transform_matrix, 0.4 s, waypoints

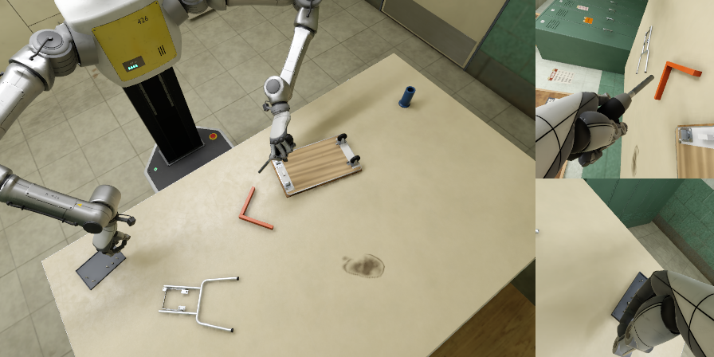R 539 -394 818, -6 17 -98, 32 -93 -18, 0, tips 19 45 122, 20 57 123, 7 47 74, -11 44 66. L 636 246 913, 67 18 -72, -46 86 -20, 0, tips 25 -82 121, 25 -82 99, 6 -51 86, -12 -39 77. Base. Camera 1122 -135 1894, -41 23 -88, 57 82 -5
right matrix: 0.946 0.318 -0.065 0.539 0.325 -0.930 0.172 -0.394 -0.005 -0.184 -0.983 0.818; gripper: 0.000; thumb: 0.019 0.045 0.122; index: 0.020 0.057 0.123; middle: 0.007 0.047 0.074; ring: -0.011 0.044 0.066
left matrix: -0.588 -0.460 0.665 0.636 -0.469 0.864 0.183 0.246 -0.659 -0.205 -0.724 0.913; gripper: 0.000; thumb: 0.025 -0.082 0.121; index: 0.025 -0.082 0.099; middle: 0.006 -0.051 0.086; ring: -0.012 -0.039 0.077
base: 0.000 0.000 0.000

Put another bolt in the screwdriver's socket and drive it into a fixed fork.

right matrix: 0.978 -0.189 -0.091 0.547 -0.163 -0.957 0.239 -0.301 -0.132 -0.219 -0.967 0.817; thumb: 0.018 0.047 0.121; index: 0.020 0.054 0.122; middle: 0.007 0.047 0.075; ring: -0.011 0.044 0.067
left matrix: -0.610 -0.452 0.651 0.615 -0.550 0.833 0.062 0.179 -0.570 -0.321 -0.757 0.898; thumb: 0.029 -0.095 0.110; index: 0.025 -0.077 0.098; middle: 0.006 -0.051 0.082; ring: -0.013 -0.041 0.071
